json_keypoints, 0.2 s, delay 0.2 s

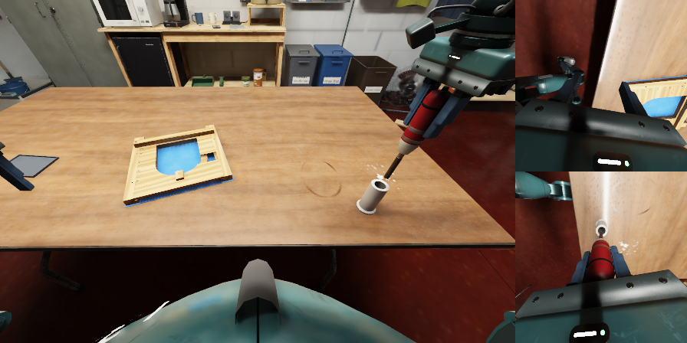R 413 -291 251, 0 0 -100, 97 23 0, 34. L 300 419 173, 0 1 -100, 100 0 0, 70. Base. Head 0 44. Camera 112 0 426, 72 0 -69, 0 -100 0
{"right": {"points": [412.8, -291.4, 371.2, 386.7, -297.0, 251.1, 439.5, -284.7, 251.3]}, "left": {"points": [299.9, 418.6, 293.0, 344.5, 419.3, 172.9, 254.5, 419.4, 173.2]}, "base": [0.0, 0.0, 0.000], "head": [0.001, 0.767]}

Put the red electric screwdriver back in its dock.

{"right": {"points": [415.4, -292.8, 365.6, 405.9, -293.5, 245.6, 425.6, -288.9, 245.7]}, "left": {"points": [299.7, 418.6, 293.0, 344.4, 419.3, 172.9, 254.4, 419.5, 173.1]}, "base": [0.1, 0.1, 0.000]}
